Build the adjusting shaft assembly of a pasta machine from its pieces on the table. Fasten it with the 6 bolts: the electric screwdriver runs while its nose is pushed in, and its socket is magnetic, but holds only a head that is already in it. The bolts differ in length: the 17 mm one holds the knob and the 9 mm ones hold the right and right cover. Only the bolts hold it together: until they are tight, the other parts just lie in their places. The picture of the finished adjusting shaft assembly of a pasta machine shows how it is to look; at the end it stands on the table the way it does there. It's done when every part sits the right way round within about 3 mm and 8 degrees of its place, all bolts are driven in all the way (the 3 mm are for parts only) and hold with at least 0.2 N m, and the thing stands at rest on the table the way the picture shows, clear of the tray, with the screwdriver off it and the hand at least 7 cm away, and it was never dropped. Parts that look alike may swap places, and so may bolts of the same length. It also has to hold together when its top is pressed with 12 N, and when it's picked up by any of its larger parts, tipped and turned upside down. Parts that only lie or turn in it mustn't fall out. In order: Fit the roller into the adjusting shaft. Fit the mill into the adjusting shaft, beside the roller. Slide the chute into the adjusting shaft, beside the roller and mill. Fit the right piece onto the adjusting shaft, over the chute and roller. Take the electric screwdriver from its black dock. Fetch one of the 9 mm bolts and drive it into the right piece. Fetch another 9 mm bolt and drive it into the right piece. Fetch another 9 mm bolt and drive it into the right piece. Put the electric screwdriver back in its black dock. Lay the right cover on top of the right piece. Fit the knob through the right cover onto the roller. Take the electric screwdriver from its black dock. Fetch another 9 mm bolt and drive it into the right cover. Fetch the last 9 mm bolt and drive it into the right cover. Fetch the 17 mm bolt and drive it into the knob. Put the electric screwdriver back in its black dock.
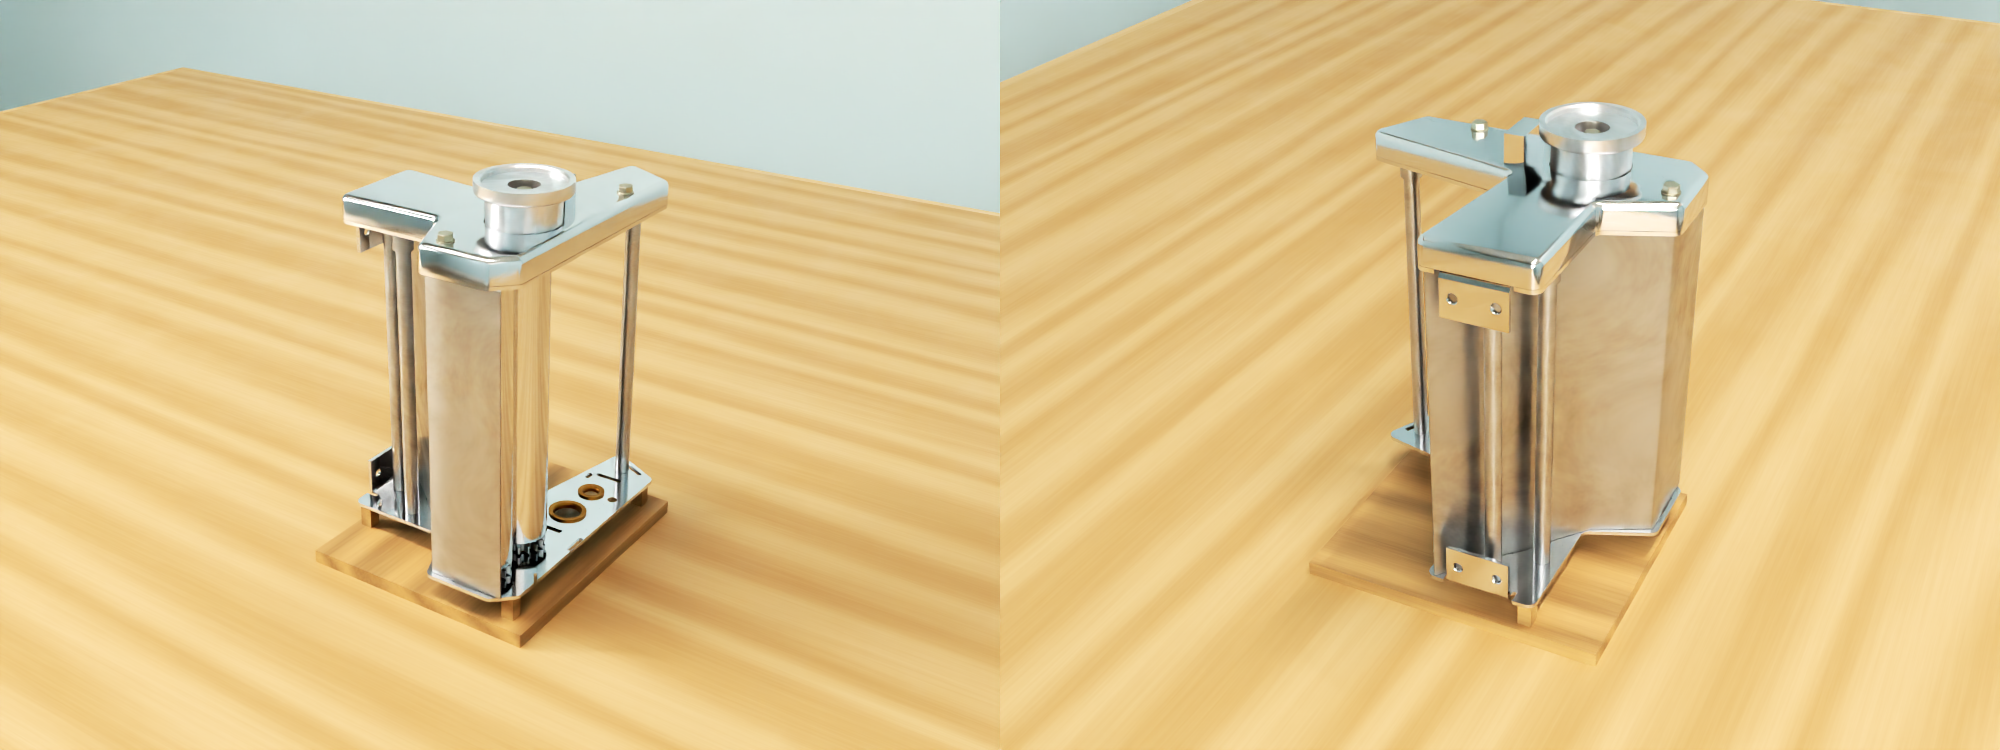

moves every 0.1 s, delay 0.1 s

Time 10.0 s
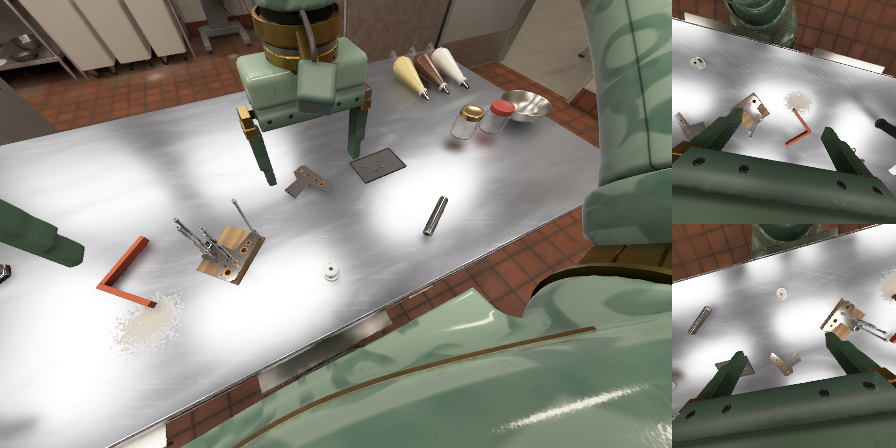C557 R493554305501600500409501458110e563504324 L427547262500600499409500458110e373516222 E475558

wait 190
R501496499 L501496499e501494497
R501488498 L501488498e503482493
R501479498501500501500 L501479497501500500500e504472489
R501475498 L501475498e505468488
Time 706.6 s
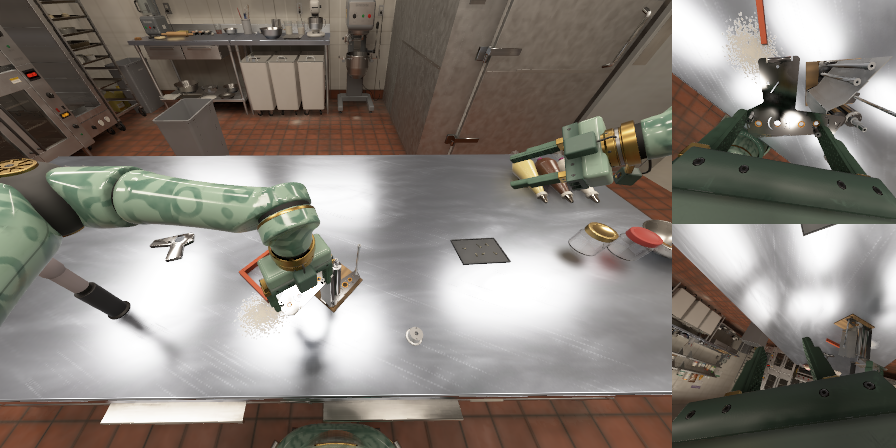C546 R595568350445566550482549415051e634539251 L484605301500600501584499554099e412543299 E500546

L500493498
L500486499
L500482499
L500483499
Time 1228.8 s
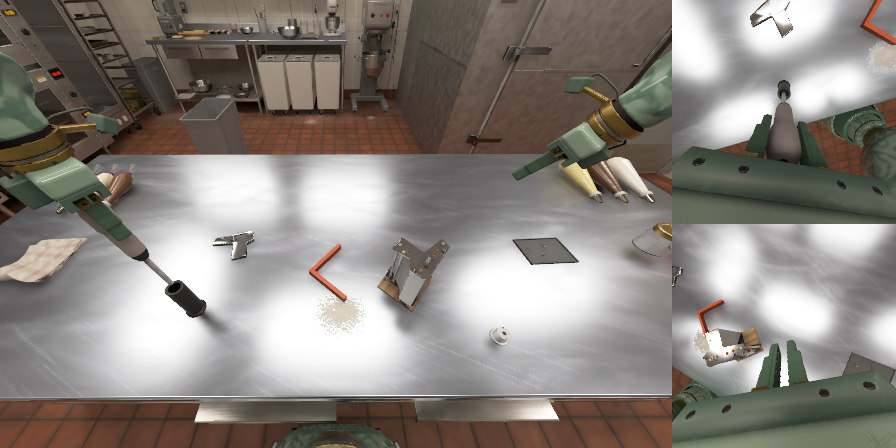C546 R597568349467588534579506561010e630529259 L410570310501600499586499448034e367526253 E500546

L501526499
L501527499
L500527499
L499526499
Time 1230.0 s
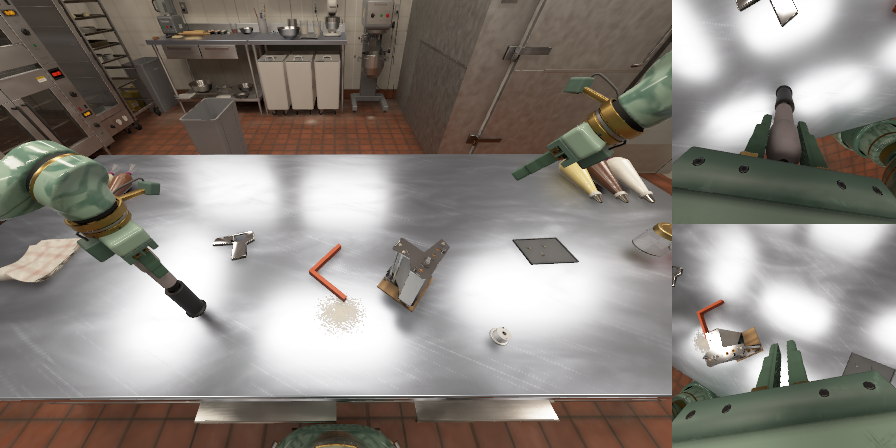C546 R597568349467588534579506561010e630529259 L410597310501600499586499448034e366535253 E500546

hold
hold
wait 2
L500500499
L501501500
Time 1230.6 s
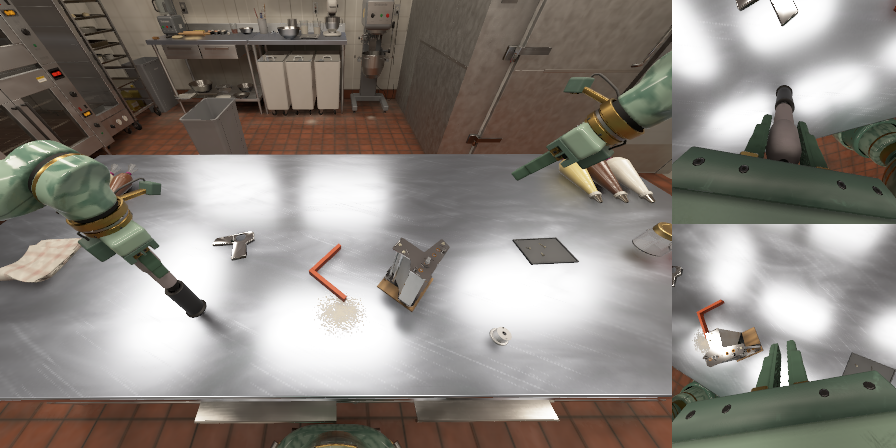C546 R597568349467588534579506561010e630529259 L410598310500600499586499448034e366535253 E500546

L501501500
L500501500
L500498500
hold
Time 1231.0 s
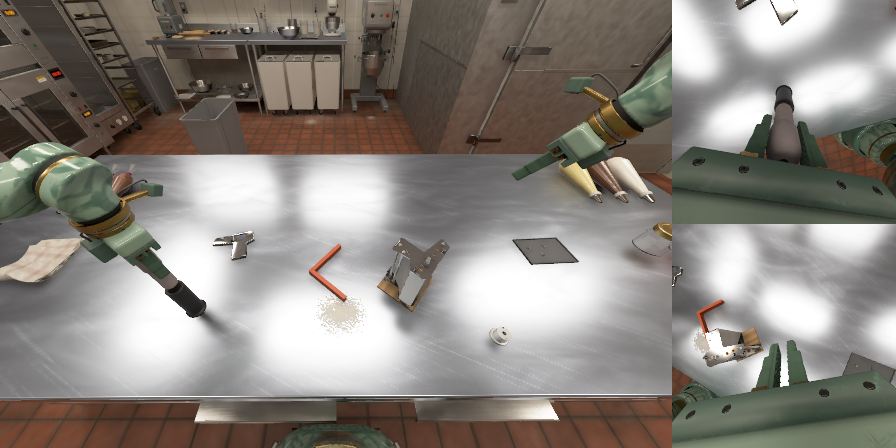C546 R597568349467588534579506561010e630529259 L410598310500600498586499448034e366535254 E500546

hold
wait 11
L500500500500500500520
hold
hold
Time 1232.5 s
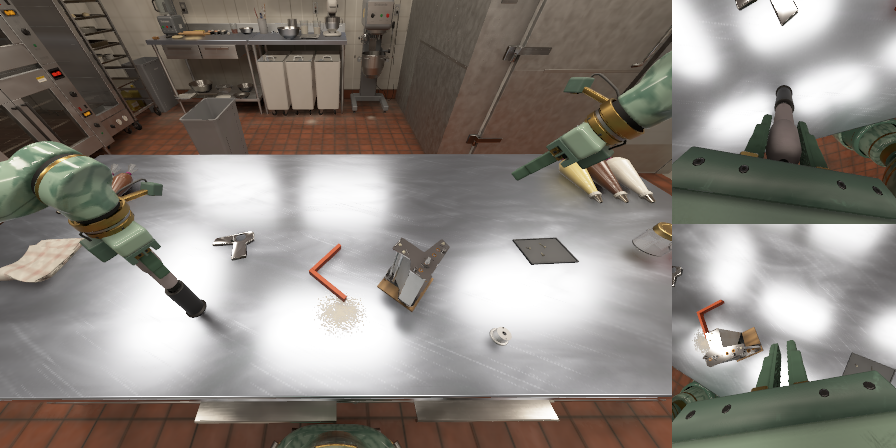C546 R597568349467588534579506561010e630529259 L410598310500600498586499448034e366535254 E500546

hold
L499494499
L499484499
L500474499
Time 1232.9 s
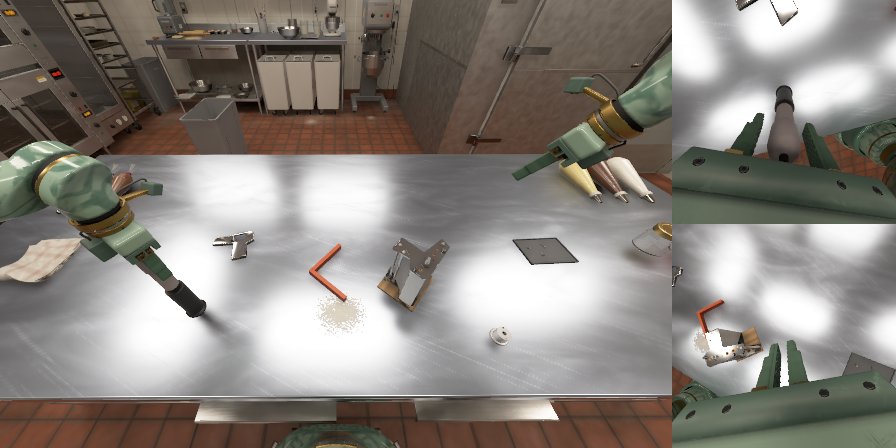C546 R597568349467588534579506561010e630529259 L410597310500600499586499448054e366535253 E500546

L500469499
L500464499
L500459500500500500500
L499457505502500500500
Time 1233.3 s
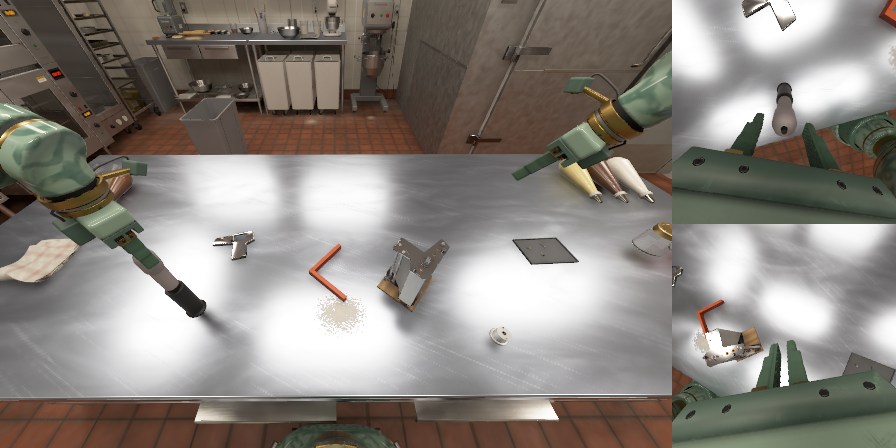C546 R597568349467588534579506561010e630529259 L410587310500600499586499448054e366532253 E500546

L496460513505498500500
L494470524509496500500
L492486536513495500500
L490498543516494499500
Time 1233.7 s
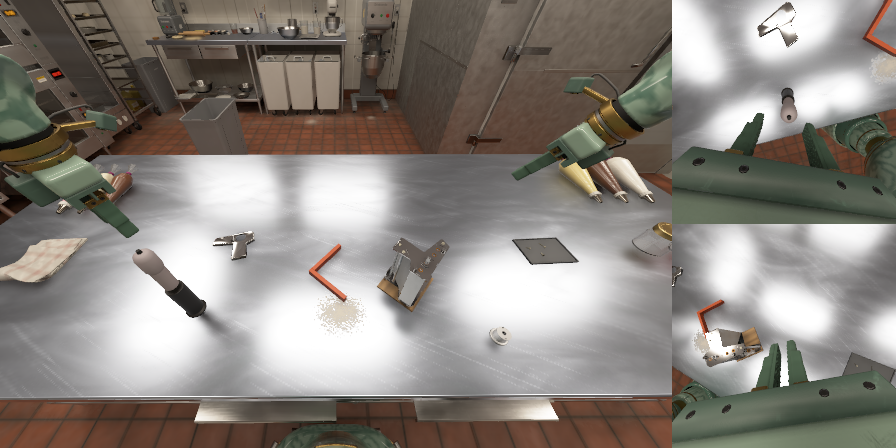C546 R597568349467588534579506561010e630529259 L409568316501600507587503451054e367527254 E500546

L489502545518493499500
L488502543518494499500
L488500542519494498500e500504501
L489499540517494498500
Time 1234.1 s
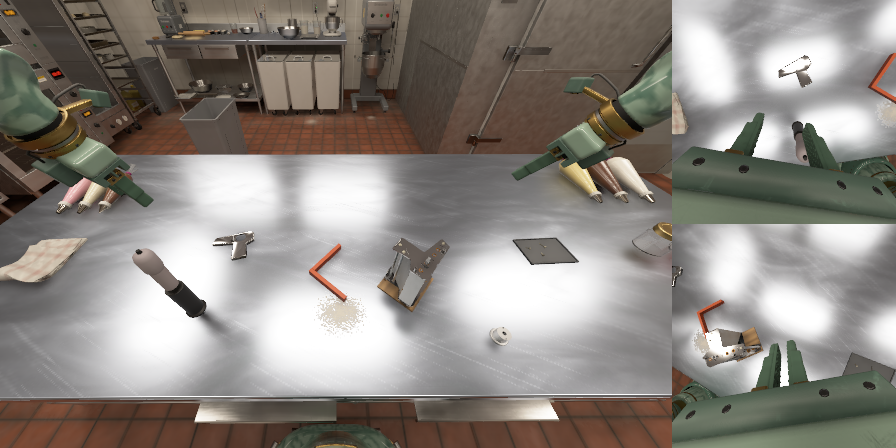C546 R597568349467588534579506561010e630529259 L405568334501596530591512461054e368529256 E500546

L491499534515495498500
L494500524511497498500
L497500512
hold
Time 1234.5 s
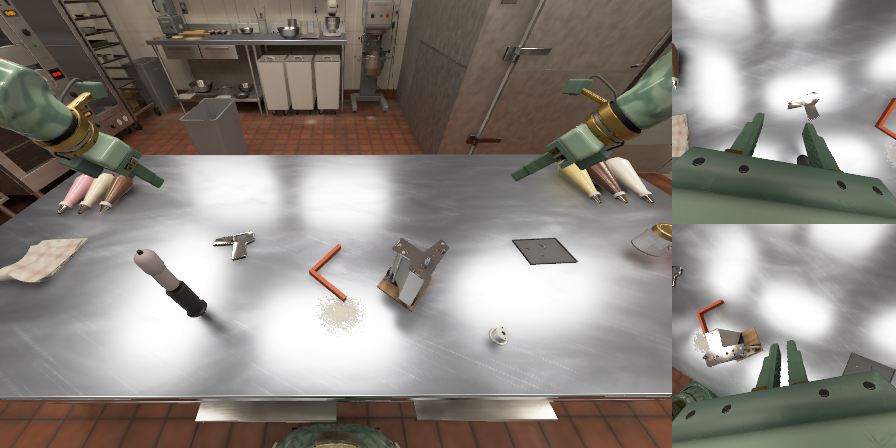C546 R597569349467588534579506561010e630529259 L401569348501588547594516469054e368531258 E500546

hold
hold
hold
hold
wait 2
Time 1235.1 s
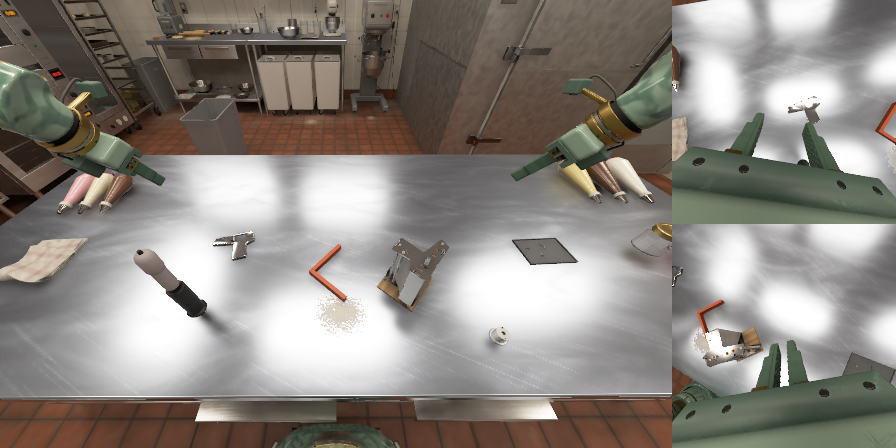C546 R597569349467588534579506561010e630529259 L401569350501587549594516470054e368531258 E500546

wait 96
B501500500
B504500500
B506501500
B506501500
B505500500
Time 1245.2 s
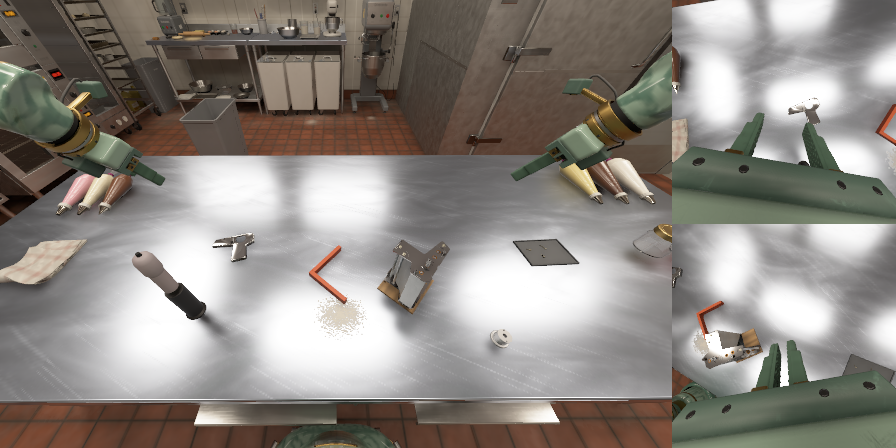C546 R597569349467588534579506561010e630529259 L401569350501587549594516470054e368531257 E500546

hold
hold
hold
hold
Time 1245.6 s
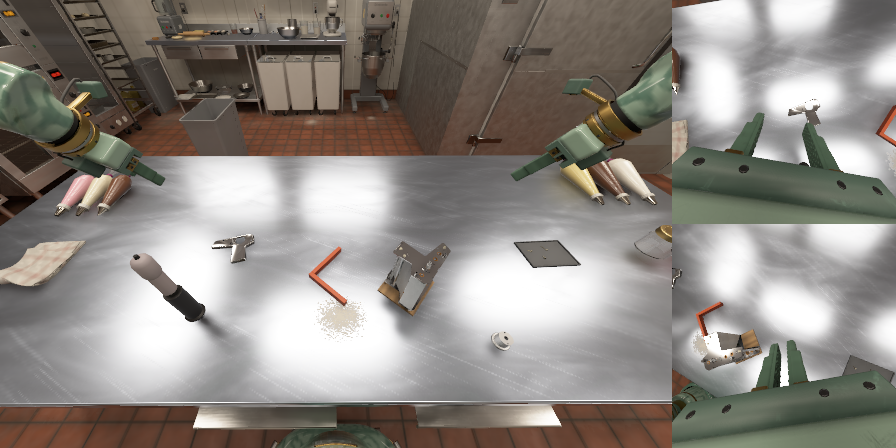C546 R597569349467588534579506561010e630529259 L401569350501587549594516470054e368531258 E500546

hold
hold
hold
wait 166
B500506500
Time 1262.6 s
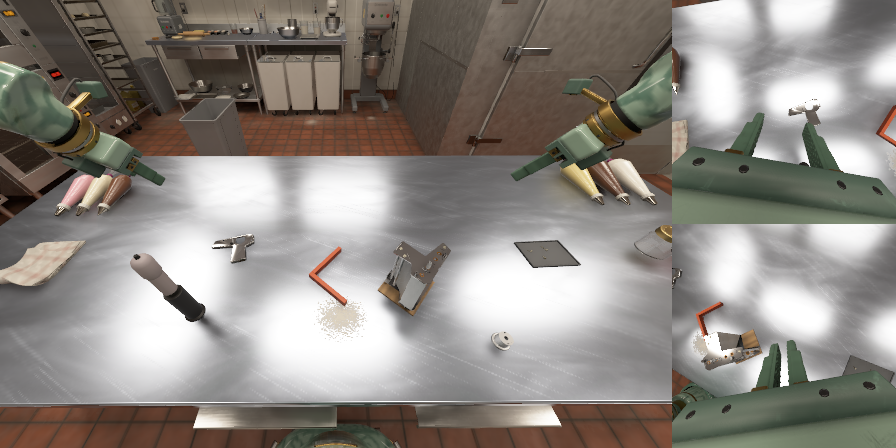C546 R597569349467588534579506561010e630529259 L401569350501587549594516470054e368531258 E500546

B499518500
B498530500
B498539500
B498544500
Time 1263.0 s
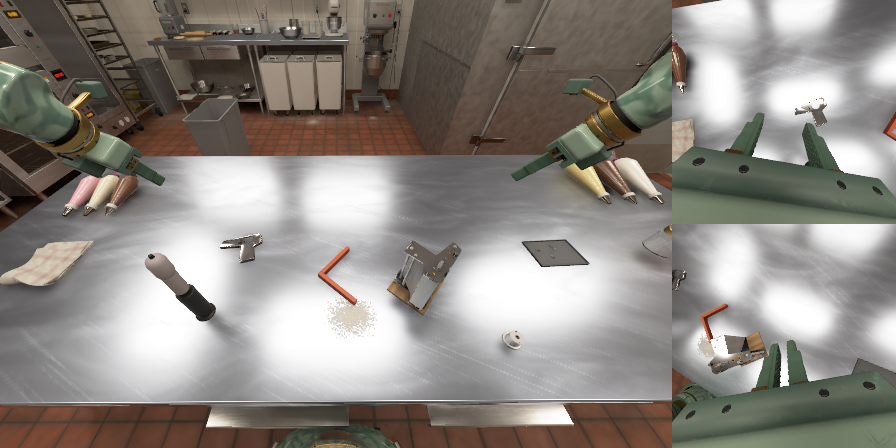C546 R597569349467588534579506561010e632529259 L401569350501587549594516470054e370531258 E500546

B498542500
B498534500
B498522500
hold
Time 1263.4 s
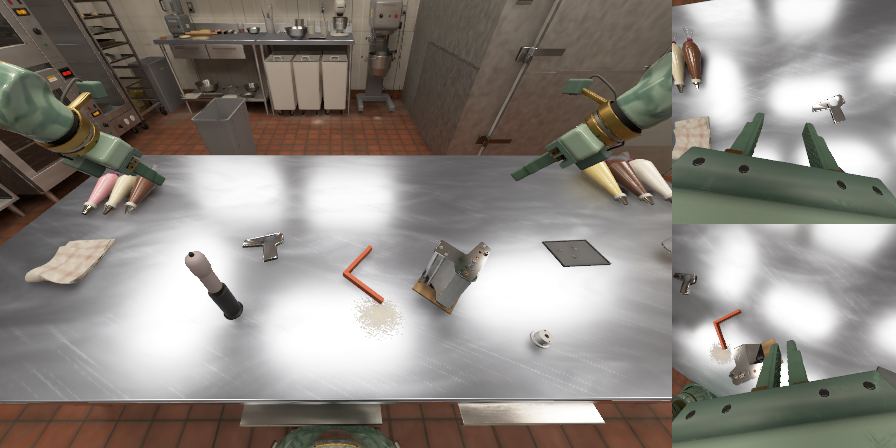C546 R598569349468588534579505561010e632529259 L401569350501587549594516470054e370531258 E500546

hold
hold
hold
hold
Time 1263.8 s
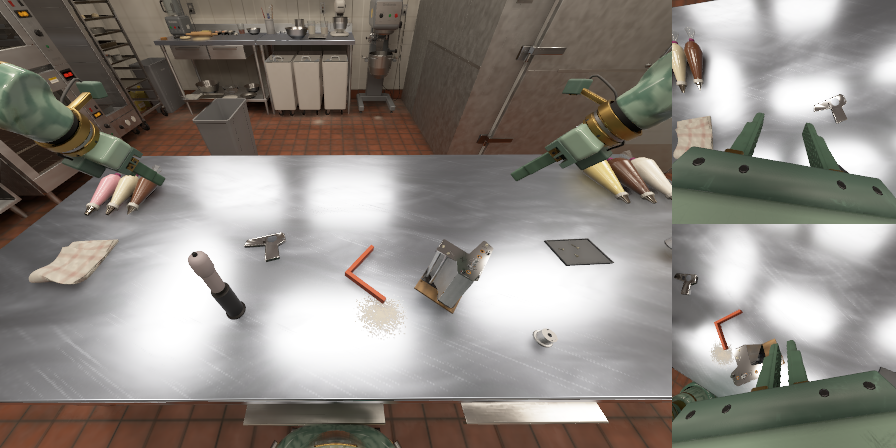C546 R597569349467588534579506561010e630529259 L401569350501587549594516470054e368531258 E500546

hold
hold
hold
hold
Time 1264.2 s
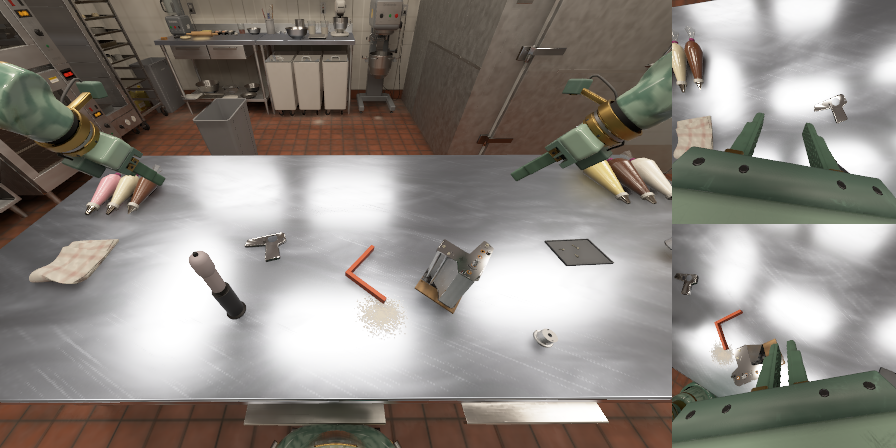C546 R597569349467588534579506561010e630529259 L401569350501587549594516470054e368531258 E500546

hold
hold
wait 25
L502502500499499500496
L509511502497497498500
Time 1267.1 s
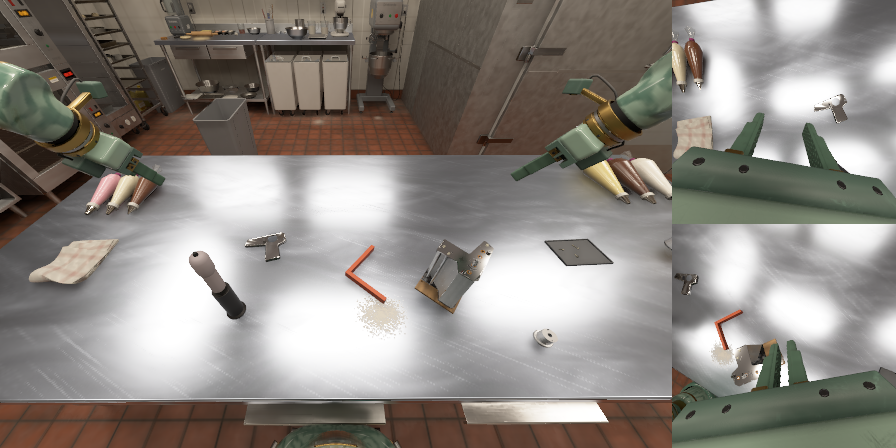C546 R597569349467588534579506561010e630529259 L401569350501587549594516470054e368531258 E500546

L517522506494494496494
L526532509491490495500
L532538510490488495494
L534541510489487495500
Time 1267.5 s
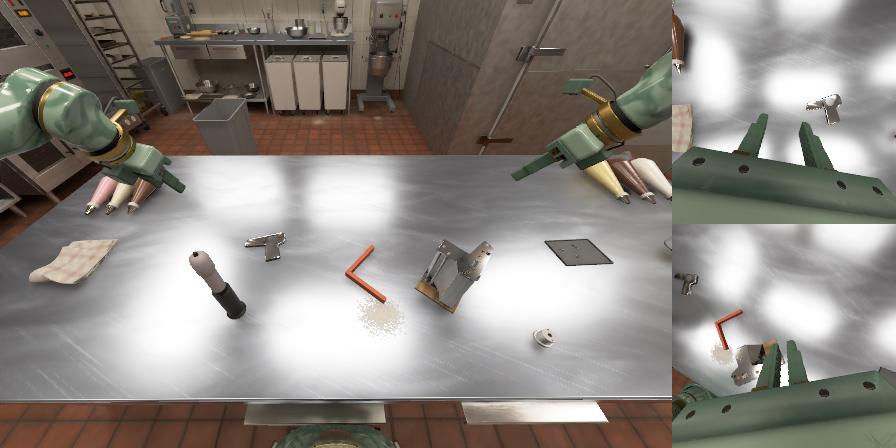C546 R597569349468588534579506561010e630529259 L409579353501592540598508480038e372532265 E500546

L534541510489487495495
L533540511489487496500
L532540511489486496494
L532540511489486497500
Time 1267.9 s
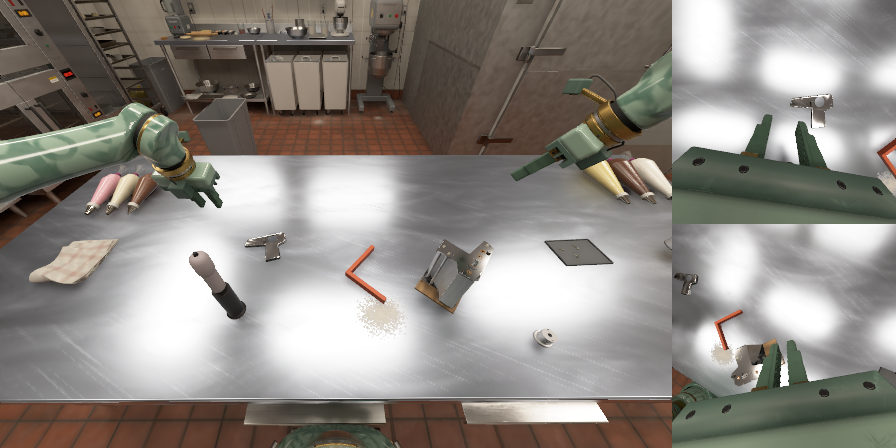C546 R597569349468588534579506561010e630529259 L423597358501597524600500499027e383537280 E500546

L533540510489486498494
L533539510490487498500
L531537510490487499497
L525531508491489499500
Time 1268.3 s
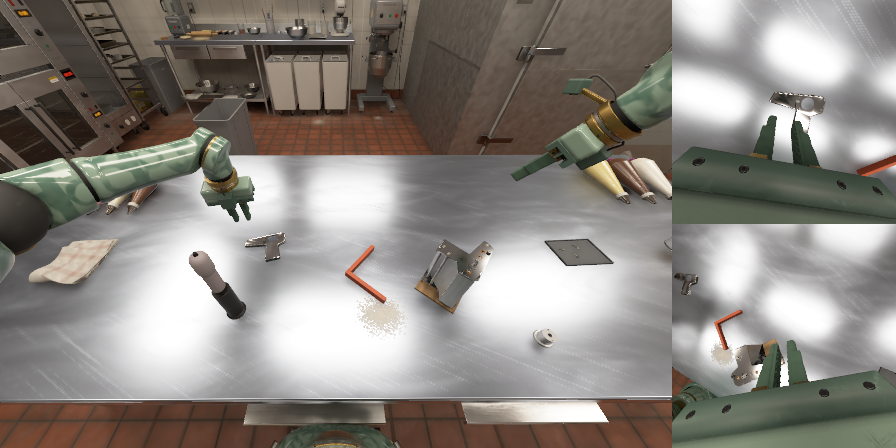C546 R597569349468588534579506561010e630529259 L437614362500600508598498519018e400545293 E500546

L519523506494491500500
L510511503
L503503501500499500500
L499499500
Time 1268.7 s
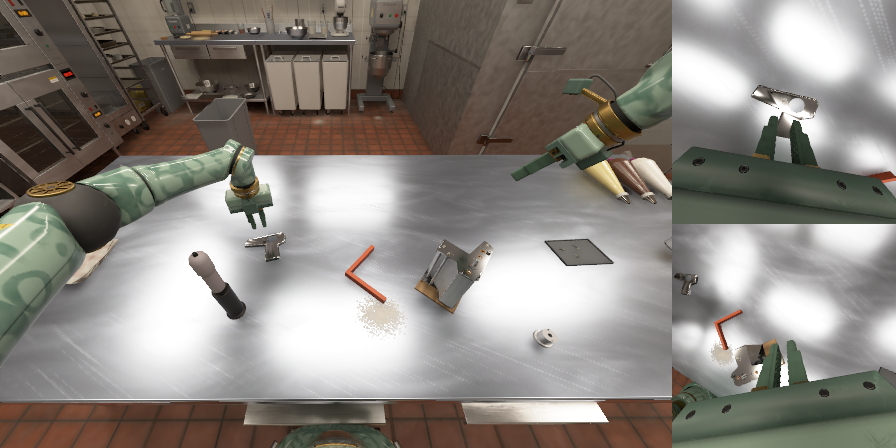C546 R597569349467588534579506561010e630529259 L444623364500600500596500530018e414551299 E500546

hold
hold
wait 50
L500500500
L500509499
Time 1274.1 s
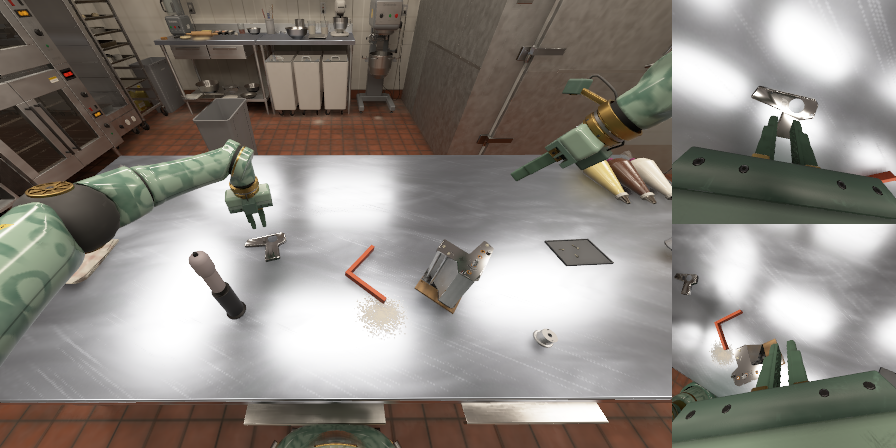C546 R597569349467588534579506561010e630529259 L443623364500600500596500529018e414551299 E500546

L500519499
L500526499501499500500
L500527500
L500523500501500501500
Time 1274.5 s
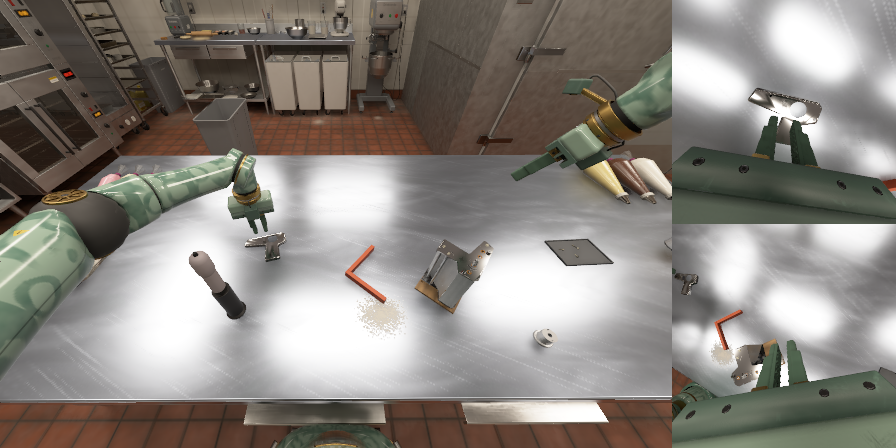C546 R597569349467588534579506561010e630529259 L443629364500600500595500530018e416555299 E500546

L500518500
L500515499
L499513499
L499508499
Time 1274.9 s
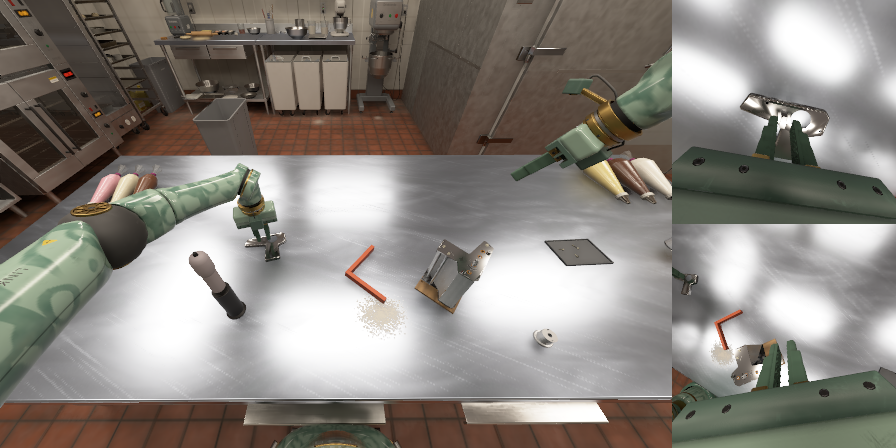C546 R597569349467588534579506561010e630529259 L443638364499600501595500530018e419560299 E500546

hold
hold
L500499500500500500482
hold
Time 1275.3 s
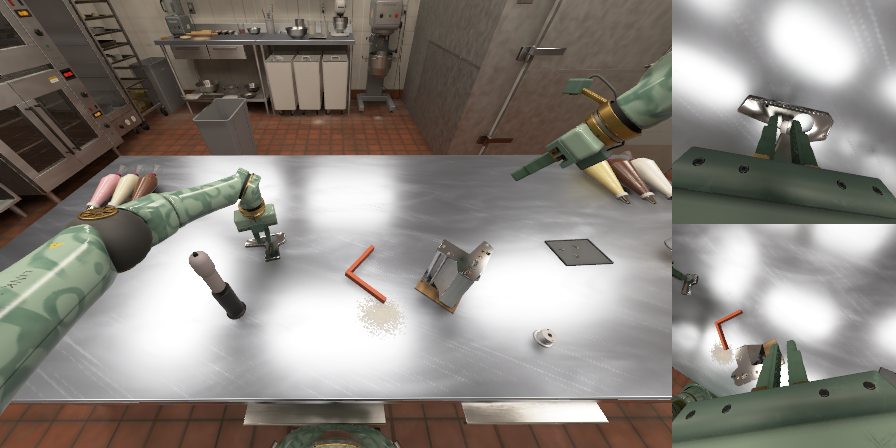C546 R597569349467588534579506561010e630529259 L443640364499600501595500530018e420561299 E500546

hold
L500500499
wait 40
L500499500
L500492500
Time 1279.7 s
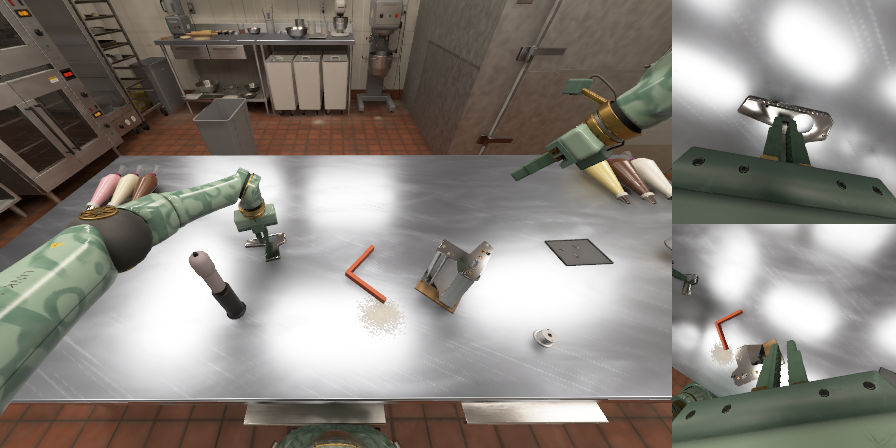C546 R597569349467588534579506561010e630529259 L443640364500600501595500530007e420561299 E500546

L500483499
L499471500
L499463501
L500457502
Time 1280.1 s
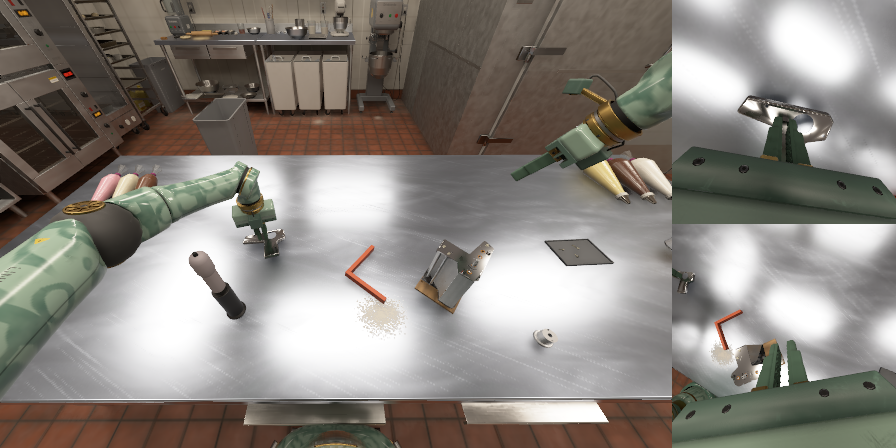C546 R597569349467588534579506561010e630529259 L443634364499600501595500530007e417557299 E500546

L500455501
L501453500
L501453499
L501454498
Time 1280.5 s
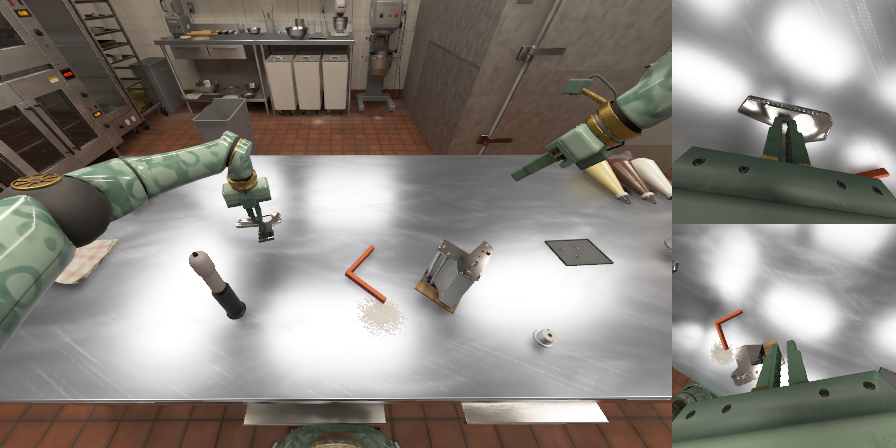C546 R597569349467588534579506561010e630529259 L443618365499600501595500530007e413547299 E500546

L501455498
L500461499
L500471499
L500483499
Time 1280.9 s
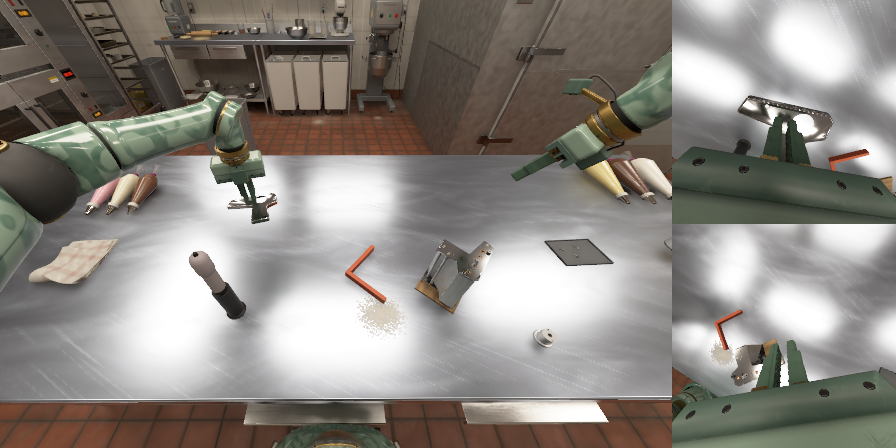C546 R597569349467588534579506561010e630529259 L444597364499600501595500530007e411536299 E500546

hold
hold
hold
hold
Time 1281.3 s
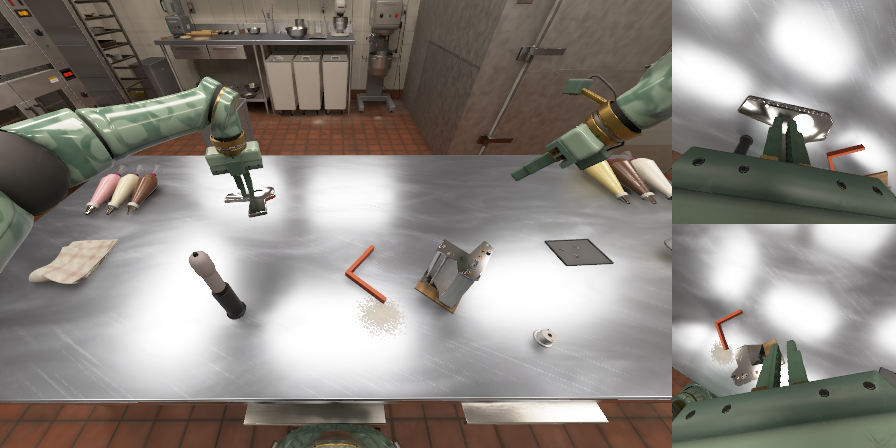C546 R597569349467588534579506561010e630529259 L444593364499600501595500530007e411534299 E500546

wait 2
B500498500
B500494500
B500489500
B500484500
B500479500
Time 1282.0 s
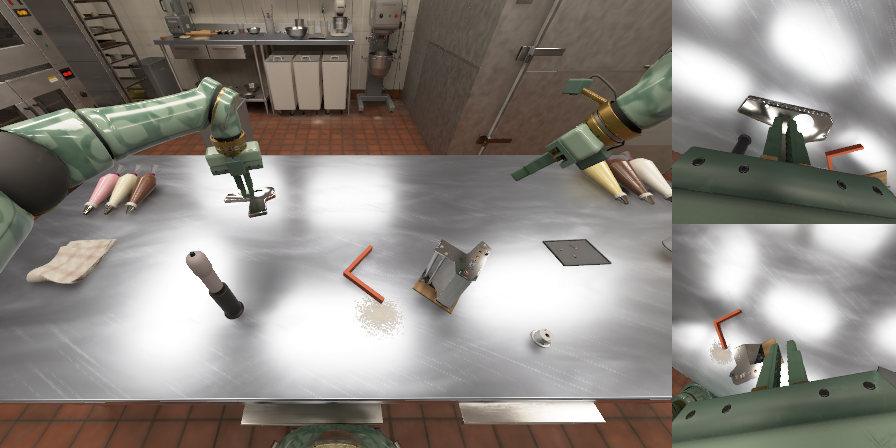C546 R598569349468588534579506561010e630529259 L444593364500600501595500530007e411534299 E500546

B500474500
B500469500
B500464499
B500460499
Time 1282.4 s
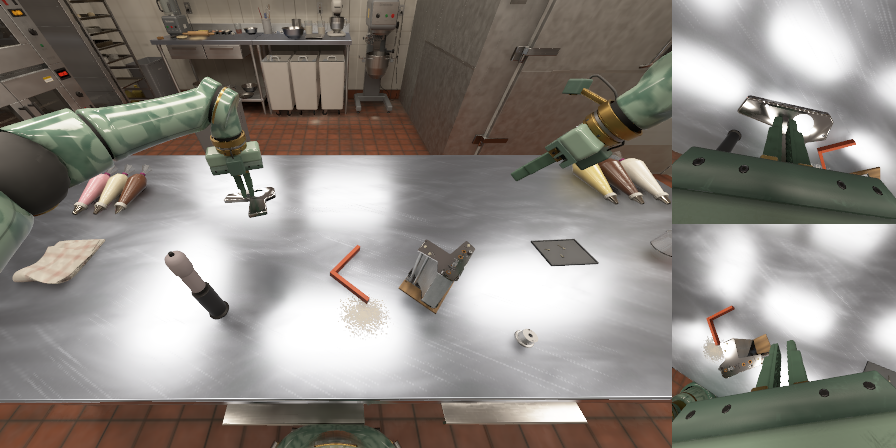C546 R598569349468588534579506561010e630529259 L444593364500600501595500530007e411534299 E500546

B500456500
B499452500
B499449500
B500446500
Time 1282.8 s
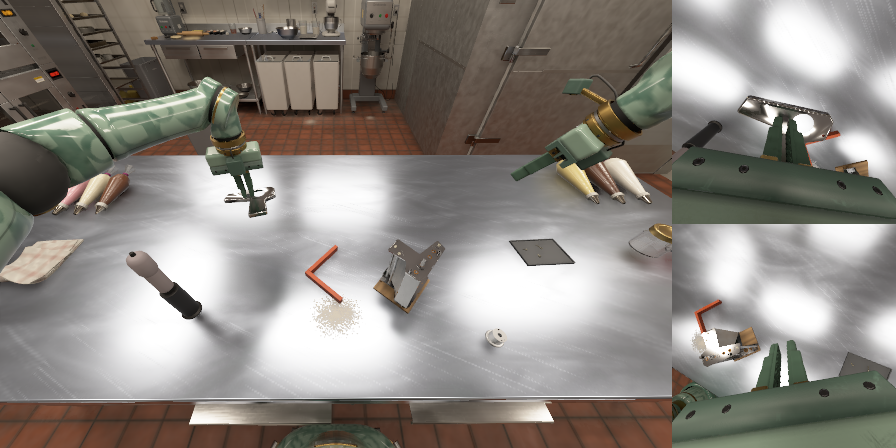C546 R598569349468588534579506561010e633529259 L444593364500600501595500530007e414534299 E500546

B500443499
B500441499
B500440500
B499438500
